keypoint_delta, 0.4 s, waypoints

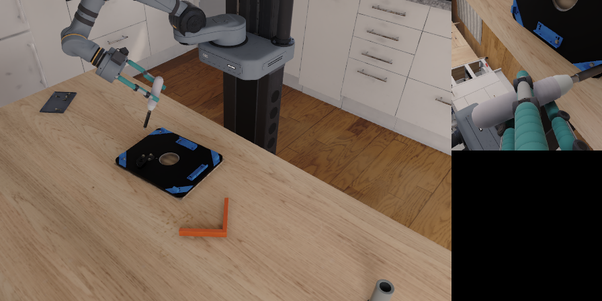R -234 707 1146, 80 60 -7, -54 66 -52, 45. Base. Camera 1651, 0 64 77, 100 0 0

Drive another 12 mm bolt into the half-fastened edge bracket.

R571516449513451496547445513 B500499500
